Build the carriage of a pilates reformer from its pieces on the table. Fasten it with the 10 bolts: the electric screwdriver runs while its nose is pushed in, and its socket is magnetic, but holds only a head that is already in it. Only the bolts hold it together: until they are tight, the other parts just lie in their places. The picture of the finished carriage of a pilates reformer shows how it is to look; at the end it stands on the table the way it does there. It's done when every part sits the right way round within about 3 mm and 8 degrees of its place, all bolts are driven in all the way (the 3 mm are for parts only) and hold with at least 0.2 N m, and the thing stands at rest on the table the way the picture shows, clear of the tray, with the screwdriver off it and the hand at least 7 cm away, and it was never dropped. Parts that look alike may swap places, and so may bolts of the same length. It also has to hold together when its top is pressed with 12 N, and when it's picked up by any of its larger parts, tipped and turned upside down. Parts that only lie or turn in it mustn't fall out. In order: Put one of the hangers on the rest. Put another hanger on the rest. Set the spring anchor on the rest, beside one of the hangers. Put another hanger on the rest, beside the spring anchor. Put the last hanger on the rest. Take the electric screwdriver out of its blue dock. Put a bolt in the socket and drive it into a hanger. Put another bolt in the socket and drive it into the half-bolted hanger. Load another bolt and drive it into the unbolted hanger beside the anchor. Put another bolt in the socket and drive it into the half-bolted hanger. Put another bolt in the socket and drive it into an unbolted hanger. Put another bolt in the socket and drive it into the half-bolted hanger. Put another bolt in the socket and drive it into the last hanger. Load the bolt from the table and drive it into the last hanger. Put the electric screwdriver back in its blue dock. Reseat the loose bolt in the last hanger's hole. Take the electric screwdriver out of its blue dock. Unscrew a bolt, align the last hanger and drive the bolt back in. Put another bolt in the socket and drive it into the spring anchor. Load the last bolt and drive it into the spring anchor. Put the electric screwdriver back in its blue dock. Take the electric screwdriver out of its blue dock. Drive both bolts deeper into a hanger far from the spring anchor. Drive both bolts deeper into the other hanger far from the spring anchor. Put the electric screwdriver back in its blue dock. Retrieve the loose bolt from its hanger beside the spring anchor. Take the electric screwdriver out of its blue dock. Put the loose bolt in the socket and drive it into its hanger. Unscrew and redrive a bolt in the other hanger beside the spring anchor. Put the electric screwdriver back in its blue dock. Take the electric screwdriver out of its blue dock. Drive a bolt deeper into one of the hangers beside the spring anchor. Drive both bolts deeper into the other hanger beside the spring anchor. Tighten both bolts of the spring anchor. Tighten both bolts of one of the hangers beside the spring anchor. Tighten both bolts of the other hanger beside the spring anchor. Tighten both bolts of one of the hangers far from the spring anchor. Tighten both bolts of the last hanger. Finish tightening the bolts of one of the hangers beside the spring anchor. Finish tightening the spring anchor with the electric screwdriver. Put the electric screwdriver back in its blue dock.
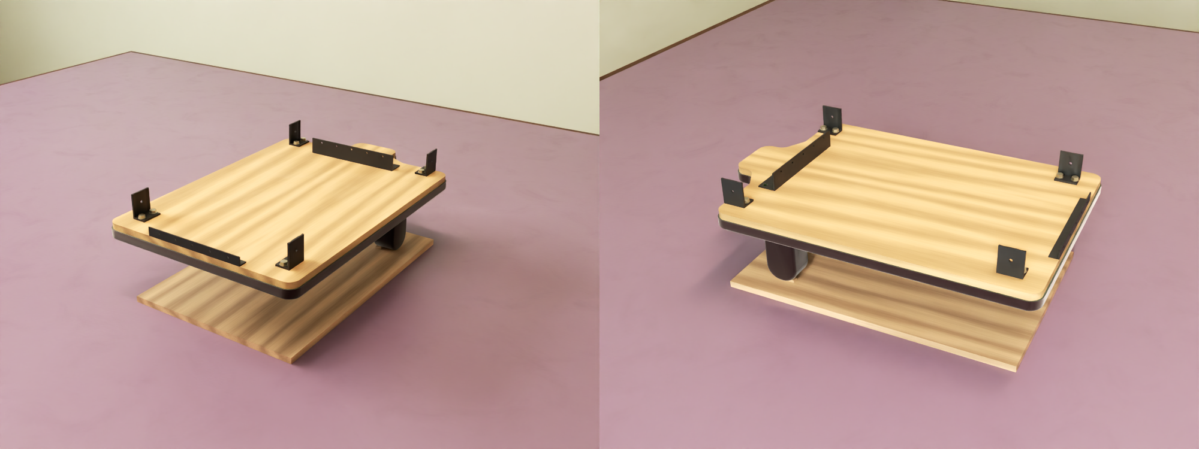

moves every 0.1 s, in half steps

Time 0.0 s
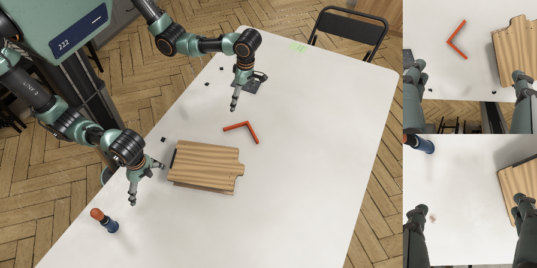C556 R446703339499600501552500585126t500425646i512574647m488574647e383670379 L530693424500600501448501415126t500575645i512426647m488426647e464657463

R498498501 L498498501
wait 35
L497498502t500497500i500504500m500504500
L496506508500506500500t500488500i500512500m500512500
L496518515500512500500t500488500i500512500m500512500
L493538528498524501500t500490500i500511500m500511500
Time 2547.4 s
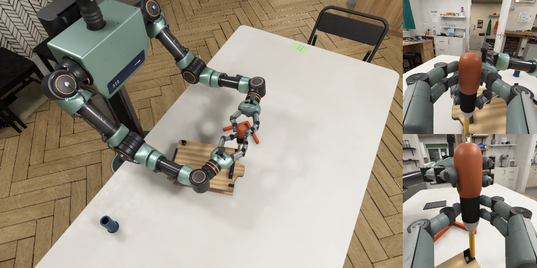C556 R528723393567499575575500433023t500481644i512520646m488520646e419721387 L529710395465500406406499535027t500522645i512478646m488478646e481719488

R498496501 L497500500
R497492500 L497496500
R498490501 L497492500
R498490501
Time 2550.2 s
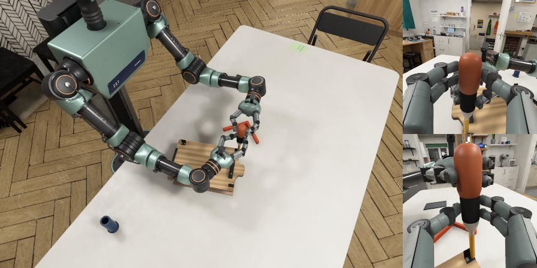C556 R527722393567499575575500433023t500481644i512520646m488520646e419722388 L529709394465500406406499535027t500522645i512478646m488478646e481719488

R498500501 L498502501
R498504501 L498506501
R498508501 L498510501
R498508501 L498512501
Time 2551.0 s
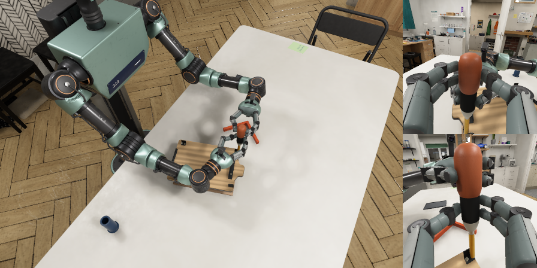C556 R527723393567499575575500433023t500481644i512520646m488520646e419721387 L529710395465500406406499535027t500522645i512478646m488478646e481719488

R498490501 L498492501
hold
R498492501 L497494500
Rm500475490
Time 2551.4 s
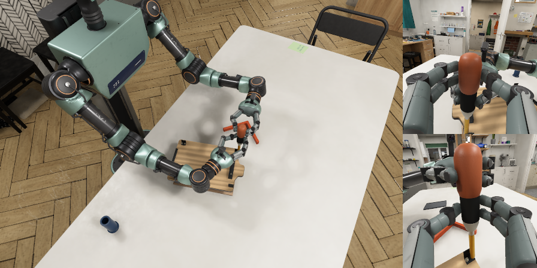C556 R528722393567500575575500433023t500481644i512520646m488520646e419721387 L529710394465500406406499535027t500522645i512478646m488478646e481719488

hold
hold
hold
hold
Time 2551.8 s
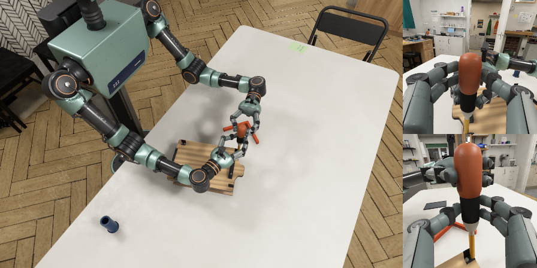C556 R528722393567499575575500433023t500481644i512520646m488520646e419721387 L529710394465500406406499535027t500522645i512478646m488478646e481719488

R500500503 L497502502
R500504503 L497506502
R498508501 L497510502
R498508501 L497510502
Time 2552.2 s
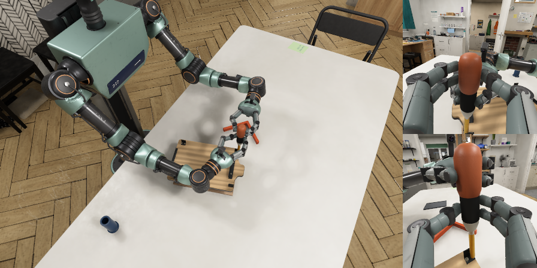C556 R527723393566499575575500434023t500480644i512520646m488520646e419721387 L529710395465500406406499535027t500522645i512478646m488478646e481719488

hold
R500500500 L498502501
R500494500 L498498501
R500492500 L498496501
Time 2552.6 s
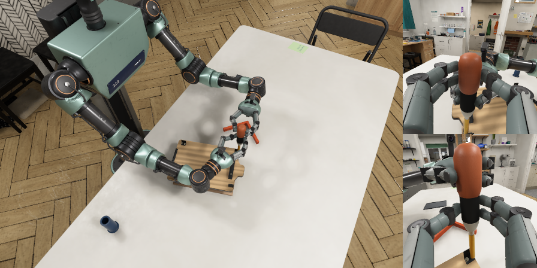C556 R527723393566499575575500434023t500480644i512520646m488520646e419721387 L529710395465500406406499535027t500522645i512478646m488478646e481719488

R498492501 L497494500
R498490501
hold
L497496502
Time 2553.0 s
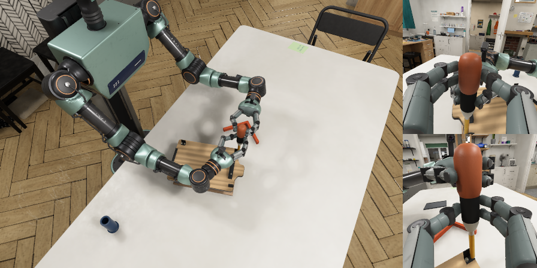C556 R528722393567500575575500433023t500480644i512520646m488520646e419721387 L529710394465500406406499535027t500522645i512478646m488478646e481719488

hold
hold
hold
R498496501500496500500t500518492i500484494m500486495 L498498501500498500500
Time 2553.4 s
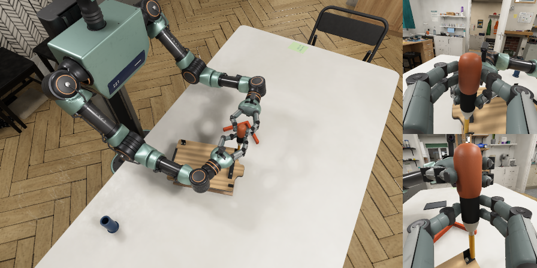C556 R528722393566500575575500434023t500480644i512520646m488520646e419721387 L529710394465500406406499535027t500522645i512478646m488478646e481719488

R500494500500490500500t500502500i500498500m500498500 L497498502500492500500
R500494500500488497500t500499500i500501500m500501500 L497496502500488500500
R498494501500492497500t500498500i500503500m500503500
R497494502t500498500i500504500m500504500 L497494500
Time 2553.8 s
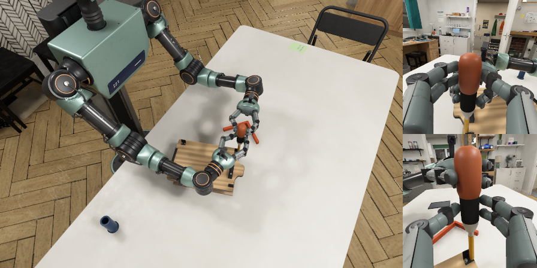C556 R528721393562499579579500438028t500477645i512523647m488522646e422718385 L529709395470500404405498530027t500522645i512478646m488478646e478722489

R497496502t500494500i500507500m500507500 L496494501
R497498502t500492500i500507500
Rm500505500 L498492501
R497496502
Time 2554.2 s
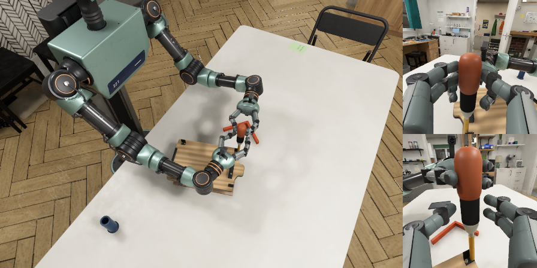C556 R528721393562499579579500438042t500470645i512529647m488529646e422718385 L529709395470500405405498530027t500522645i512478646m488478646e478722489

L498490501
R498494501
R497492500 L497488502
L497492502
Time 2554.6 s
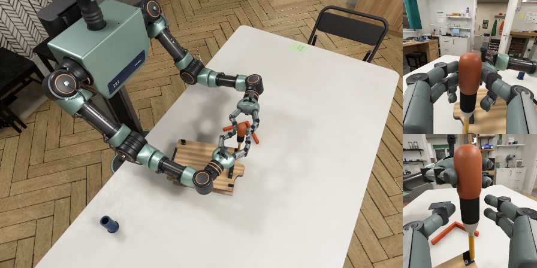C556 R528720393562499579579500438044t500469645i512530647m488530646e422718385 L529708395470500405405498530027t500522645i512478646m488478646e478722489

R496492501500504500500 L498492501500504500500
R497492502500508500500 L498490501500508500500
R495492504500510500500 L498490501499510498500
L498492501
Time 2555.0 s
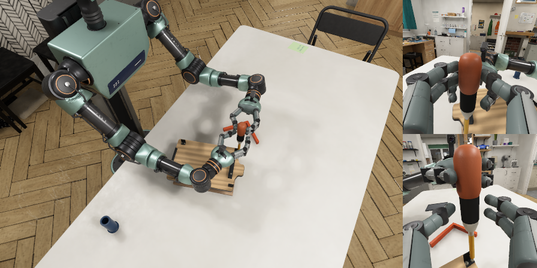C556 R528719393566499575575500434044t500469645i512530647m488530646e420721387 L529707395465500406406499535027t500522645i512478646m488478646e480720488

R497494502500504500500 L498494501500504500500
hold
hold
hold
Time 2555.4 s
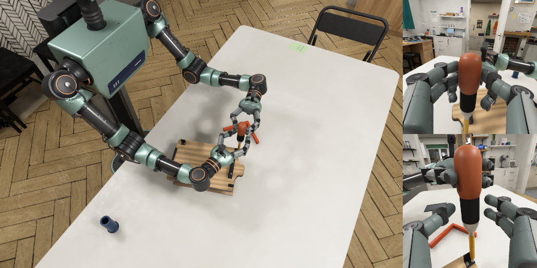C556 R528719393566499575575500434044t500469645i512530647m488530646e419721388 L529707395464500407407498536027t500522645i512478646m488478646e481719488

hold
hold
hold
hold
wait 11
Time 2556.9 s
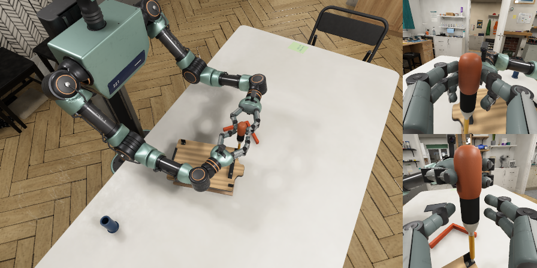C556 R528719393566499575575500434044t500469645i512530647m488530646e419721388 L529707395464500407407499536027t500522645i512478646m488478646e481719488

hold
hold
hold
hold
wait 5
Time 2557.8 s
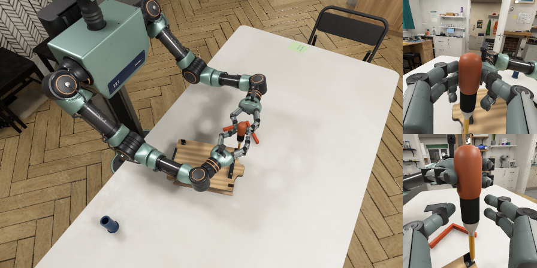C556 R528719393566499575575500434044t500469645i512530647m488530646e419721388 L529707395464500407407499536027t500522645i512478646m488478646e481719488

hold
hold
hold
hold
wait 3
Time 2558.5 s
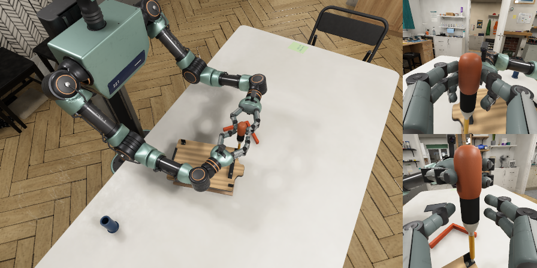C556 R528719393566499575575500434044t500469645i512530647m488530646e419721388 L529707395464500407407499536027t500522645i512478646m488478646e481719488

hold
hold
hold
hold
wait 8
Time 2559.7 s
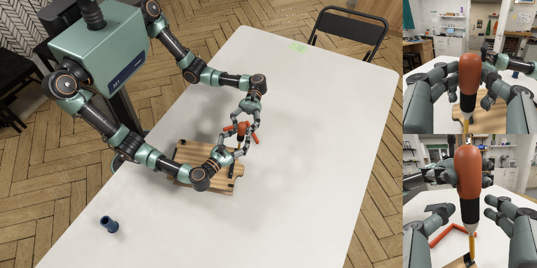C556 R528719393566499575575500434044t500469645i512530647m488530646e419721388 L529707395464500407407499536027t500522645i512478646m488478646e481719488

hold
hold
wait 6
R494498502 L494496502
R488500501498500501500 L487498502
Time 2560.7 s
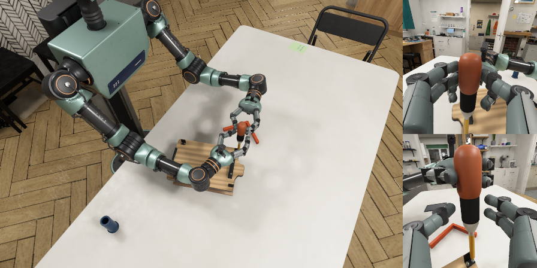C556 R527719393566499575575500434044t500469645i512530647m488530646e419721388 L529706395464500407407499536027t500522645i512478646m488478646e481719488

R482502503 L481500501
R480500503497500502500 L480502503
R482500503 L485500503
L492500503
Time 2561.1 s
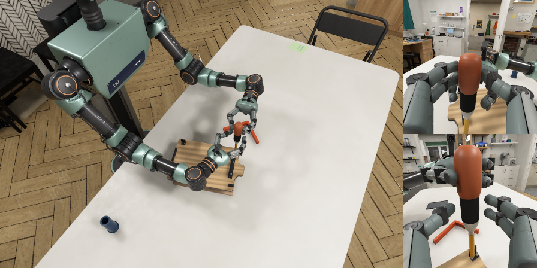C556 R524720393567501575575500433044t500469645i512530647m488530646e416724388 L526707395464500407407499536027t500522645i512478646m488478646e479721489

R496502501 L496500501
R498502501 L496502501
R497504500t500504500i500495500m500496500 L497504502
R498504501 L498502501
